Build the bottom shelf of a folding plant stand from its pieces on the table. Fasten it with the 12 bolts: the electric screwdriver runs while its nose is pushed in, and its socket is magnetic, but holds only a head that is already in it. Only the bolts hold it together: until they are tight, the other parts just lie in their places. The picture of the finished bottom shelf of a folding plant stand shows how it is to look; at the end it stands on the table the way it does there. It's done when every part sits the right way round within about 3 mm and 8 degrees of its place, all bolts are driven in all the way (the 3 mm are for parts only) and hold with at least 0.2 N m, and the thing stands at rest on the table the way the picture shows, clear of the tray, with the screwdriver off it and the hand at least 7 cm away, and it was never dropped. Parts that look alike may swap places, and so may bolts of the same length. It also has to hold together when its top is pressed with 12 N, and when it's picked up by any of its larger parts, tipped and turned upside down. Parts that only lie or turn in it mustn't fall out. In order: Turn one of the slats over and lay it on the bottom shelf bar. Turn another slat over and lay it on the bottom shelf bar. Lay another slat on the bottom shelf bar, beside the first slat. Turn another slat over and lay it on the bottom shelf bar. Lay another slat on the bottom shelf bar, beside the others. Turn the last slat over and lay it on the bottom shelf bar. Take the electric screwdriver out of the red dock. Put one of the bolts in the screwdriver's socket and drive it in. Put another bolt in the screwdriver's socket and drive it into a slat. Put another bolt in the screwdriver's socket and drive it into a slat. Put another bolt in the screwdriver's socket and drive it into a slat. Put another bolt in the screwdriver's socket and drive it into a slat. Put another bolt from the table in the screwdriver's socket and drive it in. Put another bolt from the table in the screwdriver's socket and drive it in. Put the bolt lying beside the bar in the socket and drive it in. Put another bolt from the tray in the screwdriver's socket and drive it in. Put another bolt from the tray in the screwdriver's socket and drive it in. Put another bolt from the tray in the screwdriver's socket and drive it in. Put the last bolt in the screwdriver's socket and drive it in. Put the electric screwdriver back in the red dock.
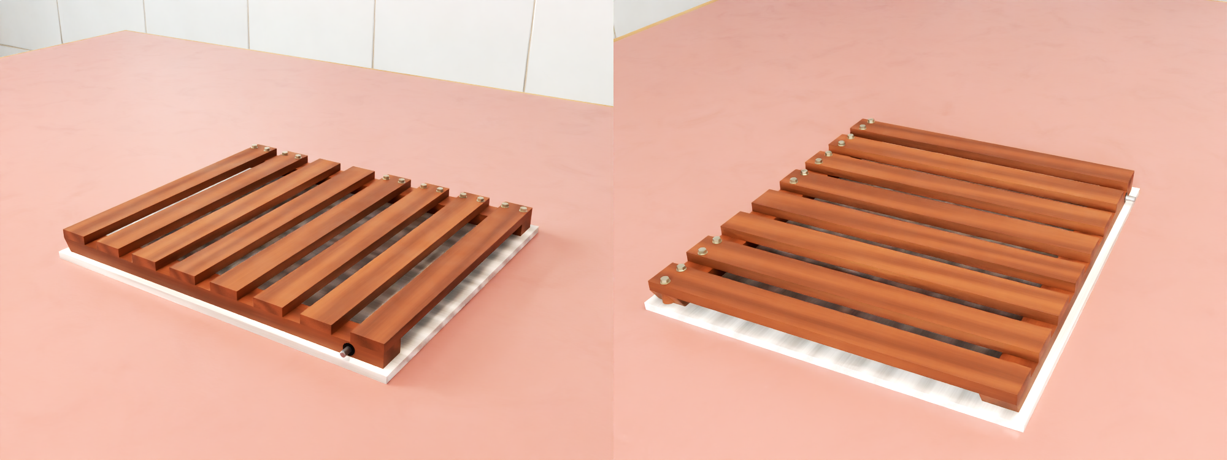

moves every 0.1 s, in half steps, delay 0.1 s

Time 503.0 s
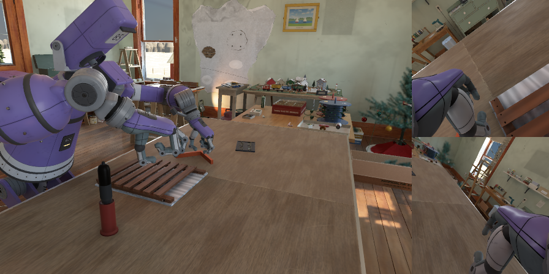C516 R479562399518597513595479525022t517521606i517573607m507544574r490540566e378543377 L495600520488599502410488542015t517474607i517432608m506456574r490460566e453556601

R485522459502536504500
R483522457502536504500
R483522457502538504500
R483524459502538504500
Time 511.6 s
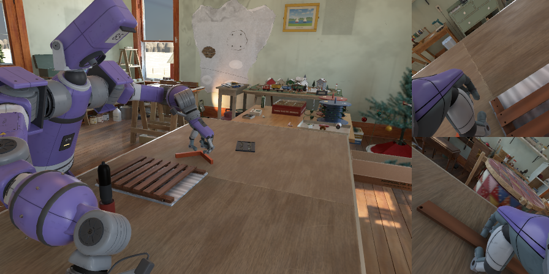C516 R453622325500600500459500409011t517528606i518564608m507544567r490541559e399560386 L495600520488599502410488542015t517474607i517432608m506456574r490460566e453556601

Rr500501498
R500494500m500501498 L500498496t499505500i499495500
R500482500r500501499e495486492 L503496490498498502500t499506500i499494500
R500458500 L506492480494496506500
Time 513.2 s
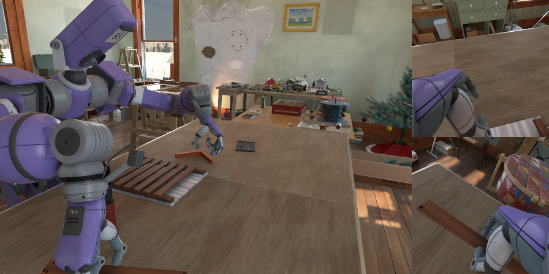C516 R466589347530591528480535408011t517528607i517564608m507545563r490543556e385549379 L500588488463586465408473530024t516480607i516426608m506456574r490460566e468565578

R530482552522486474500 L510480443481488515500
R530482554522486474500 L509480440481488515500
R530482552522486474500 L509480440481490515500
R532480553522488472500 L511480441481490517500
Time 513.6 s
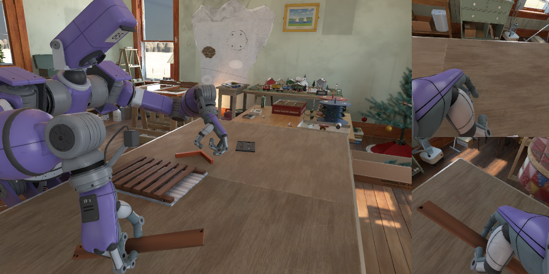C516 R473584359543578546498551414011t517528607i517564608m507545563r490543556e381550378 L502583475457575450410466527024t516480607i516426608m506456574r490460566e471568569

R534482555522488472500 L509480440481488515500
R534482557524486474500 L509480440483488515500
R532482557522486474500 L510482443483490515500e511504461
R532484555522488474500e496514500 L510482443481490515500
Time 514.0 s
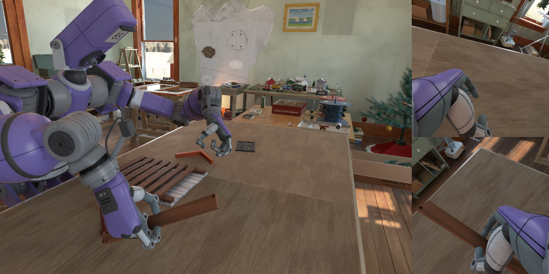C516 R480580370551562560515562423011t517528607i517564608m507545563r490543556e380553378 L504579463453564439412460525024t516480607i517426608m506456574r490460566e473570559

R534486555522488474500 L506480444481488517500
R536482553522486472500 L506478444481488515500
R536484557522486474500 L509480440481490515500
R534482555522488474500 L511480439483490517500
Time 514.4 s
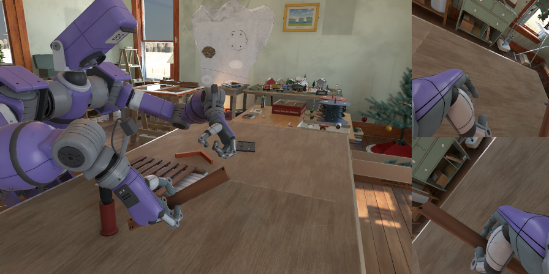C516 R487576383555541573534569436011t517528607i517564608m507545563r490543556e380557379 L506574450452549427415453524024t516480607i516426608m506456574r490460566e475571551

R534480557522488472500 L509478438483488517500
R534482555520488473500 L507480440481488515500
R534484557520486473500 L507480440481488515500
R532486557522488474500t501505497 L506484446483490515500
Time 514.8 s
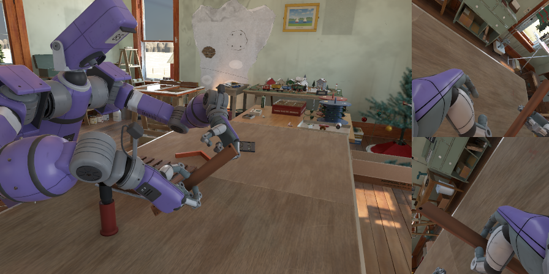C516 R495571395553517583554569452011t517528607i517564608m507545563r490543556e384563381 L508569437453533418419446525024t516480607i516426608m506456574r490460566e474572540

R532484557522488474500e529534520 L504484450485490513500
R530484548520488477500 L503486462487492509500
R523488538515492481500 L504490474491494507500
R514494523509496489500 L503496486496496504500
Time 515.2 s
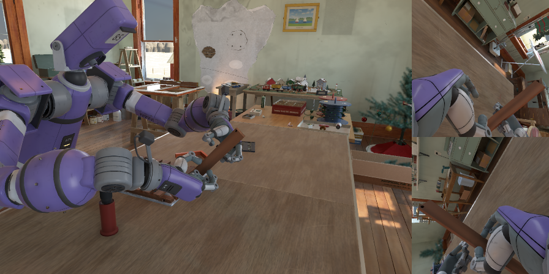C516 R502566409545492589572563470011t518528607i517564608m507545563r490543556e390571386 L509564424456517412424441526024t516480607i517426608m506456574r490460566e473573532

R505498508
hold
hold
hold
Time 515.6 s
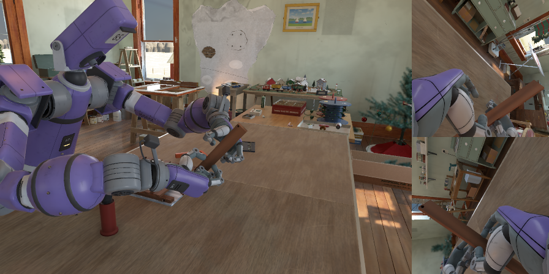C516 R504565412542486590575560474011t518528607i517564608m507545563r490543556e392573388 L509563422458514411424440526024t516480607i516426608m506456574r490460566e473573530

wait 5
Rt499505498
hold
hold
hold
hold
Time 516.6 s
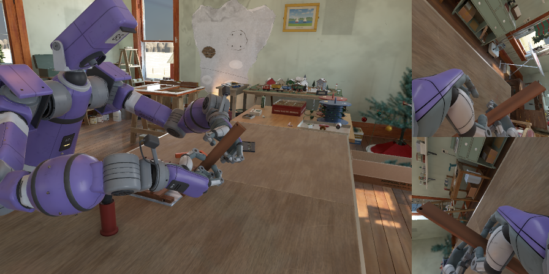C516 R504565412542486590575560473011t517528607i517564608m507545563r490543556e392573388 L509563423458515411424440526024t516480607i516426608m506456574r490460566e473573530

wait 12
Rt501505497
hold
hold
hold
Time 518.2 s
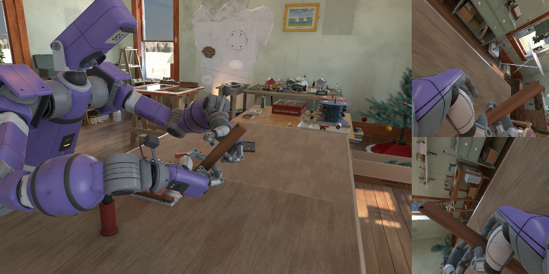C516 R504565412542486590575560473011t518528607i517564608m507545563r490543556e392573388 L509563423458515411424440526024t516480607i516426608m506456574r490460566e473573530

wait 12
Rt499505498
hold
hold
hold
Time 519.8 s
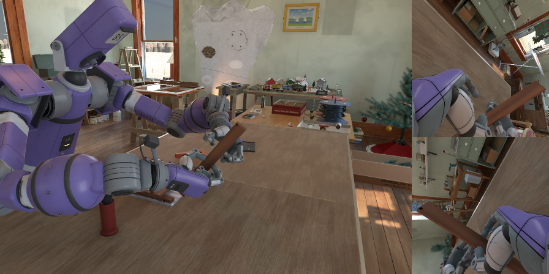C516 R504565412542486590575560473011t517528607i517564608m507545563r490543556e392573388 L509563423458515411424440526024t516480607i516426608m506456574r490460566e473573530

hold
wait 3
L496504496
L489508487500500502500
L480514478500502504500
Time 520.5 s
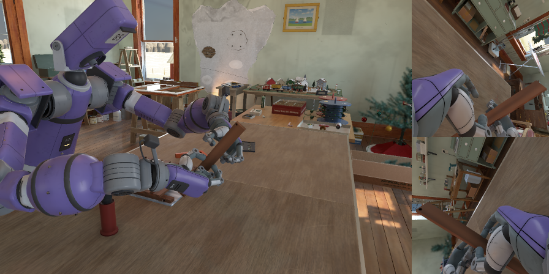C516 R504565412542486590575560473011t517528607i517564608m507545563r490543556e392573388 L509564422458514411424440526024t516480607i516426608m506456574r490460566e473573530

L472518470498502504500
L472518468498502504500
L480512474
Rt501505497 L484510477500500502500
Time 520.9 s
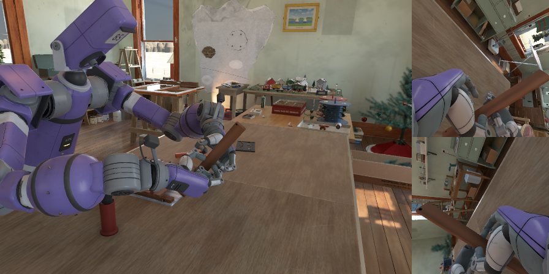C516 R504565412542486590575560473011t517528607i517564608m507545563r490543556e392573388 L503567416456512411426439528024t516480607i516426608m506456574r490460566e471575527

L488508477e499496488
L490506479
L491502481
L493500487
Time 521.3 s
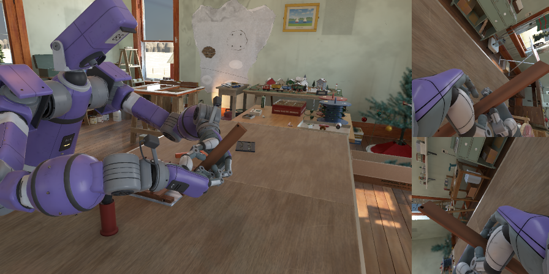C516 R504565412542486590575560473011t518528607i517564608m507545563r490543556e392573388 L501569412456512411427438528024t516480607i516426608m506456574r490460566e470575524

hold
hold
L500500500t500497500i500503500
Lt501495500i501505500
Li501505500
